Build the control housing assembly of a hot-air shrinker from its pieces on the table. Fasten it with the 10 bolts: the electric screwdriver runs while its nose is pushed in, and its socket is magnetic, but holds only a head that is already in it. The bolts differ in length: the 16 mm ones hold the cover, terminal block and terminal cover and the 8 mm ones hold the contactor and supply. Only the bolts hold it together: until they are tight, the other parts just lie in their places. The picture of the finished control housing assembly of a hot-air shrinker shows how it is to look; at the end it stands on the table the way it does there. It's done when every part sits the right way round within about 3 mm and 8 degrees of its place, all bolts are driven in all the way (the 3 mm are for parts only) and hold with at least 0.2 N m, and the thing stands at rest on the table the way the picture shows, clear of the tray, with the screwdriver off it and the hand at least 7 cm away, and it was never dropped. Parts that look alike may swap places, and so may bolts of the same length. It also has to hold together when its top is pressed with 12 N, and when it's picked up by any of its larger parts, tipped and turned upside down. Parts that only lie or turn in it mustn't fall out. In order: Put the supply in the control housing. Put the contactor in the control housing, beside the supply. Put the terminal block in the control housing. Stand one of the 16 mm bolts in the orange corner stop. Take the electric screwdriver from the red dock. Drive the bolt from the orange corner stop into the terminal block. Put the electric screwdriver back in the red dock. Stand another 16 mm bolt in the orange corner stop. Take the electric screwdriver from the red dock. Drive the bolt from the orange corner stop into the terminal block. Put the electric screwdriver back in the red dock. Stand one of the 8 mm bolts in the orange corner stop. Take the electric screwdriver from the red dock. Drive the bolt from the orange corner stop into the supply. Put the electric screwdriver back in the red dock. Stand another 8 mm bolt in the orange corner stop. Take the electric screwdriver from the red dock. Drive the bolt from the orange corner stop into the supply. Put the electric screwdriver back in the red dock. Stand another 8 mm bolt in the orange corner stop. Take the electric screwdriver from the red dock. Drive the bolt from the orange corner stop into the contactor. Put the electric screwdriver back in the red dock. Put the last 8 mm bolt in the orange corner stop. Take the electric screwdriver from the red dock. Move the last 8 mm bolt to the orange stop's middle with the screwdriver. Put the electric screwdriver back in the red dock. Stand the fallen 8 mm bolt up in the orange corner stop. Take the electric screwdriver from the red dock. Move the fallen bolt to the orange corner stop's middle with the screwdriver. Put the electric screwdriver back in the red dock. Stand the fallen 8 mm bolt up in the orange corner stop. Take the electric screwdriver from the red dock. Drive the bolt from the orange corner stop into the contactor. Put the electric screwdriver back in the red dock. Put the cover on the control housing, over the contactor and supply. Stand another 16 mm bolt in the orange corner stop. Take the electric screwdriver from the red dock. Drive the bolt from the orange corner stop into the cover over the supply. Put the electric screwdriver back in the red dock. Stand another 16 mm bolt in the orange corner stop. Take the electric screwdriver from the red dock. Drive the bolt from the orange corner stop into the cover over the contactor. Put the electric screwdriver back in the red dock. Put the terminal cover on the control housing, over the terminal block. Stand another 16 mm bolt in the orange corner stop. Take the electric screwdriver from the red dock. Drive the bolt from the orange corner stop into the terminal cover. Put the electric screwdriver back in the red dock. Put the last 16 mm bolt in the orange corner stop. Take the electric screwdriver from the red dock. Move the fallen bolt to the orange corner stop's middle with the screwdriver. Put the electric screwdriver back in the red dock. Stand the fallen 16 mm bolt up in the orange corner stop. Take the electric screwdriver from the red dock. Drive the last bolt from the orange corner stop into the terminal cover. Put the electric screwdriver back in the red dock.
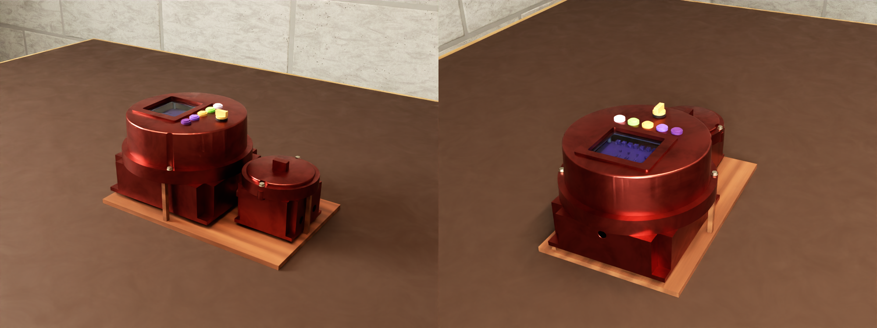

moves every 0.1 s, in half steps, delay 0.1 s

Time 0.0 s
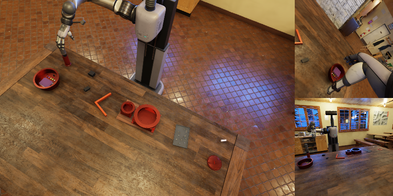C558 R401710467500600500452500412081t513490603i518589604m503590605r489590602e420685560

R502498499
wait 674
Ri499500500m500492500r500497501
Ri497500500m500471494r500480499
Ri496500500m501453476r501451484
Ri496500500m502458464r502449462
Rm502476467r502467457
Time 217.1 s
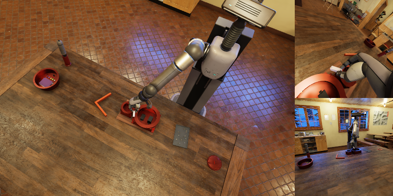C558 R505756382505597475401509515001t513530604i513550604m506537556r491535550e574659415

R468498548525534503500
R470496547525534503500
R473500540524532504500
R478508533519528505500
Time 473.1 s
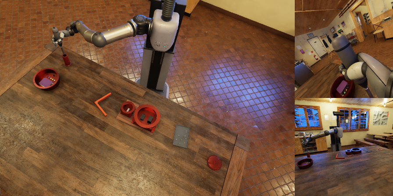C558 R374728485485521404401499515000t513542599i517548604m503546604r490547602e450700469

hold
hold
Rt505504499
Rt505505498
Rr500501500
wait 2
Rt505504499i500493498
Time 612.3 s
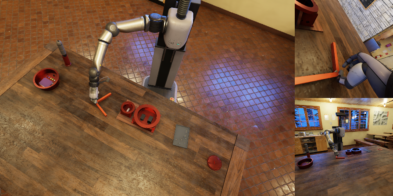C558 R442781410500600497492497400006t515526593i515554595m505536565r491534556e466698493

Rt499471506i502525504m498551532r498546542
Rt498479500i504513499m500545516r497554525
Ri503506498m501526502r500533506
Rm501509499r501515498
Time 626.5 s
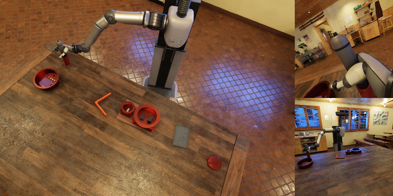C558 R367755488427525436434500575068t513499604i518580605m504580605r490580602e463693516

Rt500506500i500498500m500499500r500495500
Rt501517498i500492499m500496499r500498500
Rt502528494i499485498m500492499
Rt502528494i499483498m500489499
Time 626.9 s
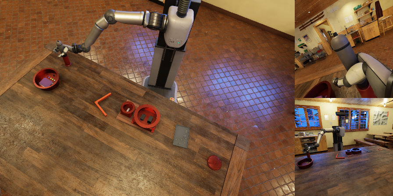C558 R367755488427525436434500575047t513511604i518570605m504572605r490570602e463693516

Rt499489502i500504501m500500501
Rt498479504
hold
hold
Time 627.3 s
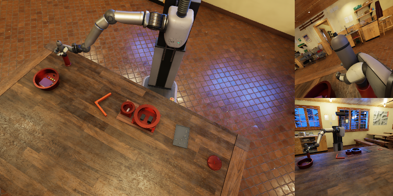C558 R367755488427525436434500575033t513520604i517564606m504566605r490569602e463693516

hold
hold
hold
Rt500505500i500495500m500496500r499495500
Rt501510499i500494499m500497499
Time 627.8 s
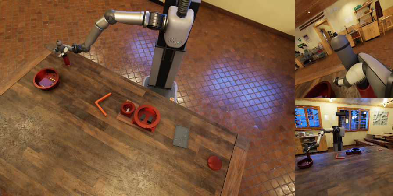C558 R367755488427525436434500575044t512511605i518568606m504568605r490569602e463693516

Rt502522496i500488498m500494499r500495500
Rt503531490i500483496m500491498
Rt501519495i500489498r500495500
Rt501510497i500493498m500493499r500496500
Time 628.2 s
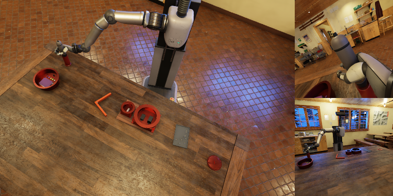C558 R367755488427525436434500575007t514536599i518552603m504559604r490564602e463693516

Rt498482507i500506503m500499502r500496500
Rt498480507r500496500
Rt498485504i500503502m500498501r500496500
Rt500503499i500498499m500499499r500495500
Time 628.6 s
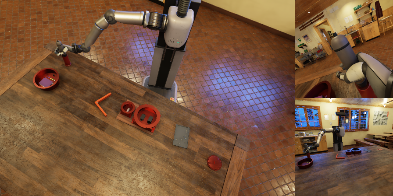C558 R367755488427525436434500575019t513524605i518555605m504557605r490558602e463693516

Rt501517495i500492497m500496498r500494500
Rt503526491i499488496m500495498
Rt504528487i499486495m500493498
Rt503519490m500494498r500498500
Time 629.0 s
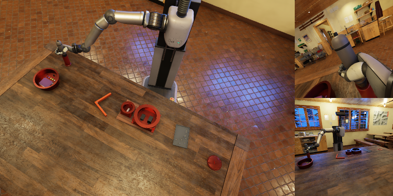C558 R367755488427525436434500575000t514540600i517548603m504552603r490552602e463693516

Rt502514493i500487495m500495499r500497500
Ri500485494
Rm500497499r500497500
Rt503515492i499485494m500497499
Rm500497499r500498500
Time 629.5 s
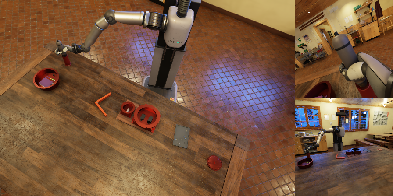C558 R367755488427525436434500575000t513542599i518547603m504547602r490549602e463693516

Rt504516492m500497499r500498500
Rm500497499
hold
Rt504516491i496487494
hold
Ri496487493
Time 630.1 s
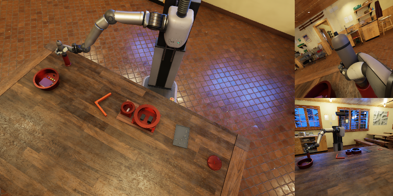C558 R367755488427525436434500575000t513543599i520545603m503545602r490546602e463693516

R503494501t504513493i497488494
R504484500t504510496i497490496m500499500
R502470499t504507498i496493497m501500500
R502448499t505505499i500493497m500501500
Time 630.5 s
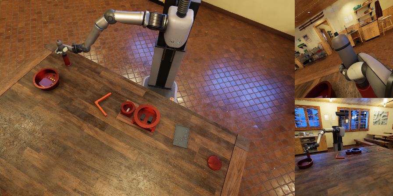C558 R367754488427525436434500575000t512543599i517546604m503545603r490546602e463693516

R502428499t505504499m500501500
R504414500t505504499i500493497
R506410501t505503499
R504414502t505503500m500501501
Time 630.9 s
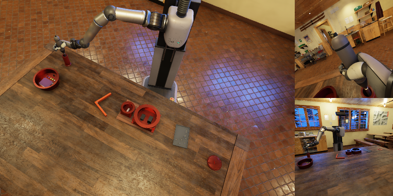C558 R367743488427525436434500575000t512542600i518546604m503546603r490546602e464682509

R502420503t505502500
R503436501
R503452501
R503472501
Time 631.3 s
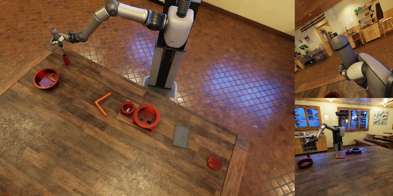C558 R367730488427525436434500575000t512540601i518546603m503547604r490546602e468671505

hold
hold
hold
hold
hold
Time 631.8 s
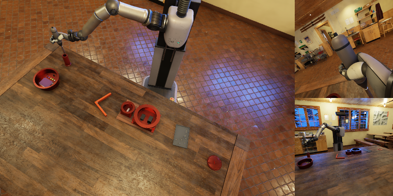C558 R367728488427525436434500575000t512540601i518546603m503547604r490546602e468668505

R504496500502500499500
hold
hold
Rt506503500
hold
Rt506503499
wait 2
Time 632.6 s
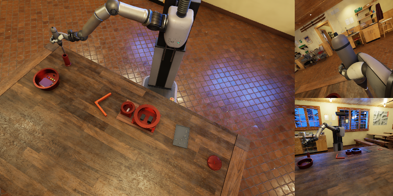C558 R367728488427525436434500575000t513540601i518546603m503547604r490546602e469668504

hold
hold
hold
Rt506504499
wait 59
R510492494500498500500
R518488484501494502500
R534480467502488503500
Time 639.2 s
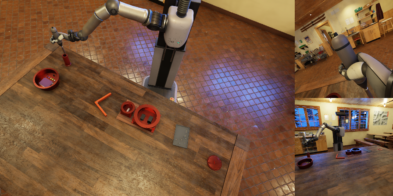C558 R368728487428525436434500575000t513540601i518546603m503547604r490546602e469668504

R550474452502484503500
R568470439503478505500e527460467
R581470426504474507500
R588476417504472507500
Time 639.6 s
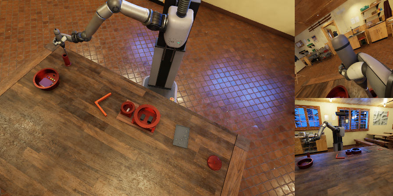C558 R377724478434524429426497567000t513540601i518546603m503547604r490546602e472662502

R590482414503470508500
R590488414503470508500
R592492413503470508500
R592498413504470507500
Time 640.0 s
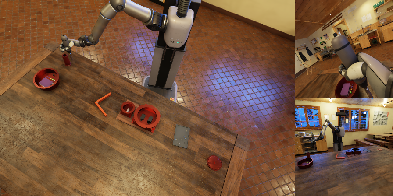C558 R392721462446522419416492553000t513540601i518546603m503547604r490546602e477656497

R593504414504470507500
R591506415504468507500
R590508418503468508500
R590510418504468510500e510506468
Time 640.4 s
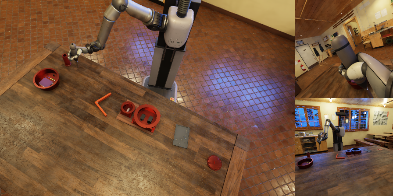C558 R409722446461522411408487537000t513539601i518546603m503547604r490546602e479654493

R590512418504470510500
R591514415504470507500
R590516414504470507500
R589518416503470508500
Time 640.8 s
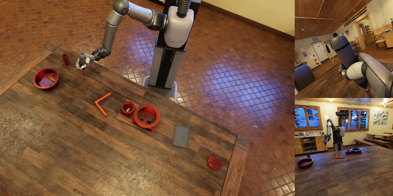C558 R425725430477522405404481519000t513539601i518546603m503547604r490546602e481655487

R588522417503470508500
R586526418503472508500
R583530418504472507500
R583538421504472507500
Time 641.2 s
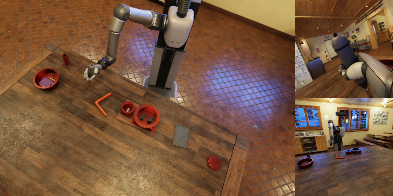C558 R438729417491523403403477503000t513539601i518546603m503547604r490546602e483659480

R580544424504472507500e519546443
R571548437503476508500
R556548454503482505500
R535544473502488503500
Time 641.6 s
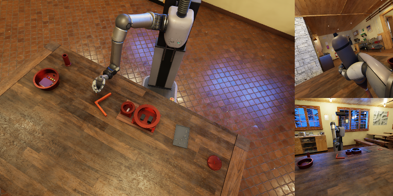C558 R453739401508524403405472486000t513539601i518546603m503547604r490546602e485667470

R519540488
R507526500
R504512502
R502500503
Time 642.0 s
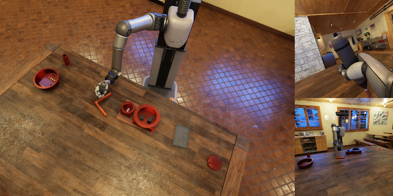C558 R456746398511525404406471482000t513539601i518546603m503547604r490546602e486674466

hold
hold
R502496503501500502500
hold
hold
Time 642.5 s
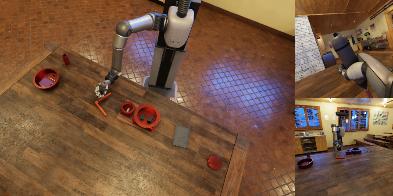C558 R456746399511525404406471482000t513539601i518546603m503547604r490546602e486675466

hold
R503496501
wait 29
R502500503
R499512503
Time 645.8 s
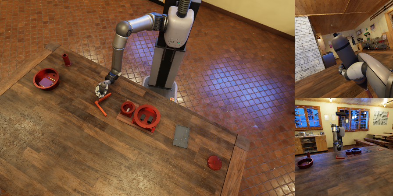C558 R456746398511525404406471482000t513539601i518546603m503547604r490546602e486675466

R496522505
R493528504
R494522506
R498512504
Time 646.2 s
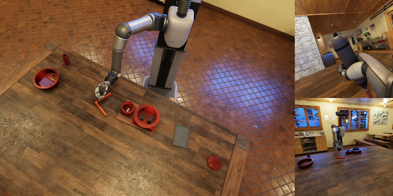C558 R456750399511525404406471482000t513539601i518546603m503547604r490546602e485678465

Rr500499500
hold
hold
hold
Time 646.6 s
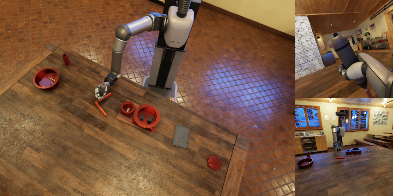C558 R455752399511525404406471482000t513539601i518546603m503547604r490545602e485680465

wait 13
R501498502
R501500502
hold
R504502502
R504502502
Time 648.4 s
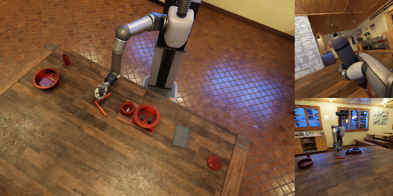C558 R455752399511525404406471482000t513539601i518546603m503547604r490545602e485681465

R504502502
R504502502
R502502503
R501496502
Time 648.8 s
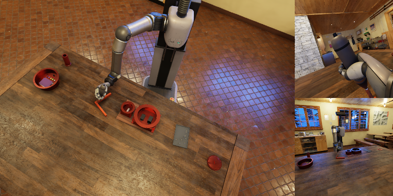C558 R455753399511525404406471482000t513539601i518546603m503547604r490545602e485682465

hold
hold
hold
hold
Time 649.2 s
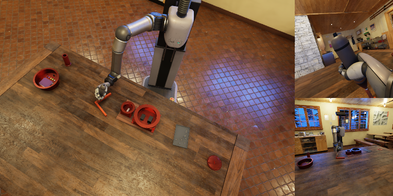C558 R455753399511525404406471482000t514539601i518546603m503547604r490545602e485681465

hold
hold
hold
hold
R501498502498500501500
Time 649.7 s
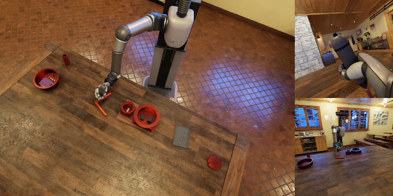C558 R455753399511525404406471482000t514539601i518546603m503547604r490545602e485681465

R498496504497504499500
R489494505496510493500
R479492504494518487500
R470490505493526481500
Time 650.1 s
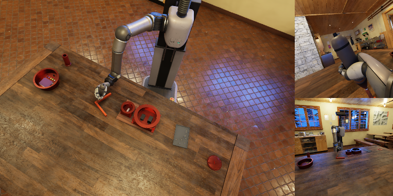C558 R454753399509524403405472484000t514539601i518546603m503547604r490545602e485682465

R467490504492532479500
R464492503494536478500
R466492502494536478500t506505498
R467492504495536477500
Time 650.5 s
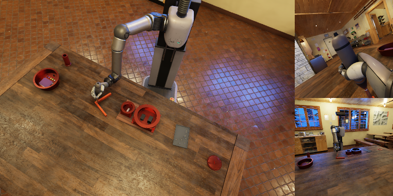C558 R447751400491518402401485506000t514539601i518546603m503547604r490545602e483681467

R470494505497532480500
R476496503498526485500
R482496502498518489500
hold
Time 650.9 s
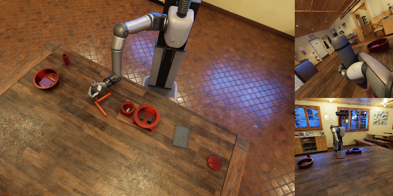C558 R441751400475517405403497525000t514540601i518546604m503547604r490545602e482680468

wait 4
Rt505504499
R501498502
hold
hold
hold
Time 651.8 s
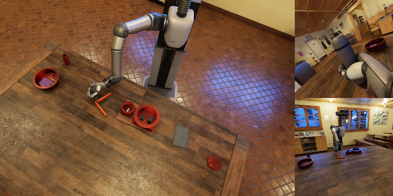C558 R440751400473518405404499527000t514539602i518546604m503547604r490545602e482681468

R503500501
hold
R503496501
R501496502
Rt505505498
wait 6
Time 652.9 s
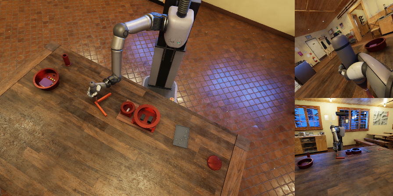C558 R439751400473518405404499527000t514539601i518546604m503547604r490545602e482681468

hold
R504492502
R504486502
R504474502
R506464501
R507460500
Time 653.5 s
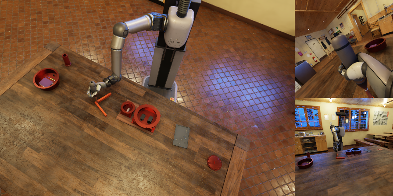C558 R440749400473518405404499527000t514539601i518546604m503547604r490545602e482679469

R507464500
R506474501
hold
hold
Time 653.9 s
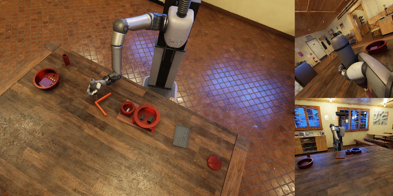C558 R440744400473518405404499527000t514539601i518546604m503547604r490545602e481675471

hold
hold
hold
hold
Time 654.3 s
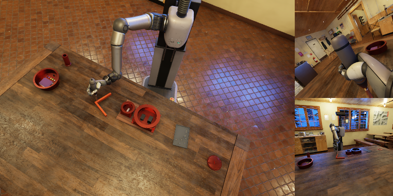C558 R440743400473517405404499527000t514539601i518546604m503547604r490545602e481674471

hold
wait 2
R503496501502500499500
hold
hold
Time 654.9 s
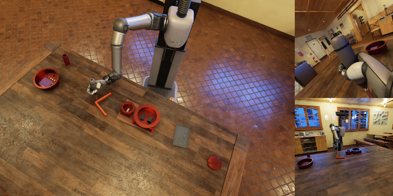C558 R440743400473518405404499527000t514539601i518546604m503547604r490545602e481674471

hold
hold
Rt505504499
hold
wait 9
